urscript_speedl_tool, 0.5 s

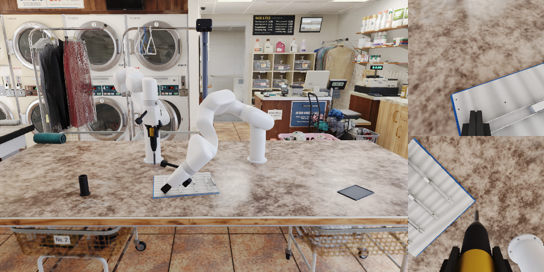R -272 379 1420, 2 100 0, -82 1 57, 35. L -179 587 1184, -70 70 13, 18 0 98, 0. Camera 627, 0 27 96, 100 0 0

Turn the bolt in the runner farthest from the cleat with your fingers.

speedl(in_tool([0.000, 0.000, 0.000, 0.00, 0.00, 0.00]), a=5) # right
rq_move(255) # right
speedl(in_tool([0.007, 0.000, -0.006, 0.04, -0.01, -0.04]), a=5) # left
rq_move(212) # left
